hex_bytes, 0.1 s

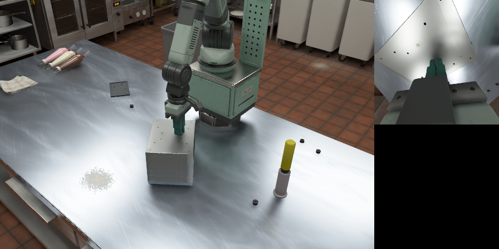R -27 728 1022, 2 100 -1, 49 0 87, 6. Camera 892, 0 57 82, 100 0 0

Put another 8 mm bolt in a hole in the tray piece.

800822800807800AA6FFE
